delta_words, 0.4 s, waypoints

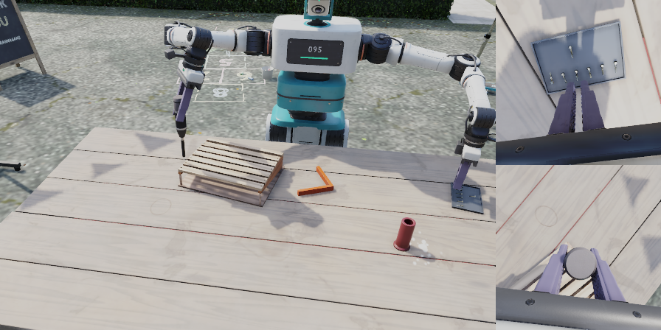R -228 608 1197, -32 94 -13, -37 0 93, 36. L 727 832 1115, -1 100 0, -43 0 -90, 9. Base. Camera 875, 0 56 83, 100 0 0

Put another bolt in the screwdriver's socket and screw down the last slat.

R right 2 down 2 away 1 close 16 L right 0 tipaway 0 open 1 B500500500
